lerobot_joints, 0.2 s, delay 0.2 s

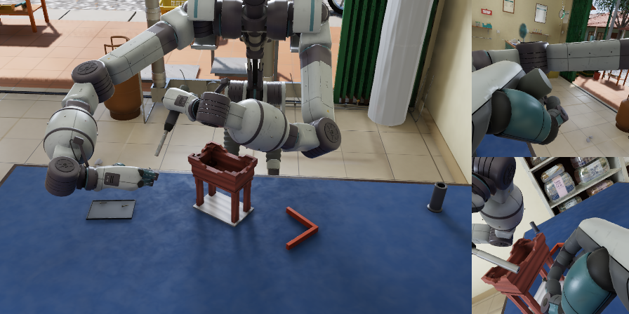R joints 98 44 -77 56 148 -99 -34, 723 -274 973, -78 40 -47, 41 91 9, 0, tips 25 50 133, 28 66 134, 9 56 79. L joints 81 6 -47 92 113 -90 -10, 507 -211 1080, -73 -11 -67, 13 95 -30, 0, tips 48 -80 126, 30 -52 81, 7 -50 80. Torso joints 434. Base. Camera 1868 71 1803, -83 -7 -55, -8 100 0
{"right_j1.pos": 98.4, "right_j2.pos": 43.8, "right_j3.pos": -77.5, "right_j4.pos": 55.5, "right_j5.pos": 148.3, "right_j6.pos": -99.3, "right_j7.pos": -34.1, "right_grip.pos": 0, "right_thumb_x.pos": 25.2, "right_thumb_y.pos": 50.5, "right_thumb_z.pos": 132.7, "right_index_x.pos": 27.8, "right_index_y.pos": 65.6, "right_index_z.pos": 134.4, "right_middle_x.pos": 9.0, "right_middle_y.pos": 55.7, "right_middle_z.pos": 78.6, "left_j1.pos": 81.1, "left_j2.pos": 6.1, "left_j3.pos": -46.7, "left_j4.pos": 91.7, "left_j5.pos": 113.3, "left_j6.pos": -89.8, "left_j7.pos": -9.5, "left_grip.pos": 0, "left_thumb_x.pos": 47.7, "left_thumb_y.pos": -80.1, "left_thumb_z.pos": 125.7, "left_index_x.pos": 30.2, "left_index_y.pos": -51.6, "left_index_z.pos": 80.6, "left_middle_x.pos": 7.4, "left_middle_y.pos": -50.1, "left_middle_z.pos": 80.5, "t1.pos": 433.6, "forward.pos": 0.0, "left.pos": 0.0, "turn_left.pos": 0.0}

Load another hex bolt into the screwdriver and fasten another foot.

{"right_j1.pos": 98.6, "right_j2.pos": 42.1, "right_j3.pos": -77.7, "right_j4.pos": 53.0, "right_j5.pos": 148.9, "right_j6.pos": -102.6, "right_j7.pos": -39.2, "right_grip.pos": 0, "right_thumb_x.pos": 25.3, "right_thumb_y.pos": 56.4, "right_thumb_z.pos": 130.2, "right_index_x.pos": 29.4, "right_index_y.pos": 57.1, "right_index_z.pos": 128.5, "right_middle_x.pos": 9.0, "right_middle_y.pos": 55.5, "right_middle_z.pos": 78.8, "left_j1.pos": 89.7, "left_j2.pos": 6.4, "left_j3.pos": -55.7, "left_j4.pos": 82.7, "left_j5.pos": 120.6, "left_j6.pos": -95.5, "left_j7.pos": -18.3, "left_grip.pos": 0, "left_thumb_x.pos": 43.7, "left_thumb_y.pos": -91.2, "left_thumb_z.pos": 117.5, "left_index_x.pos": 31.8, "left_index_y.pos": -56.7, "left_index_z.pos": 68.6, "left_middle_x.pos": 6.9, "left_middle_y.pos": -55.2, "left_middle_z.pos": 73.6, "t1.pos": 435.9, "forward.pos": 0.0, "left.pos": 0.2, "turn_left.pos": 0.0}
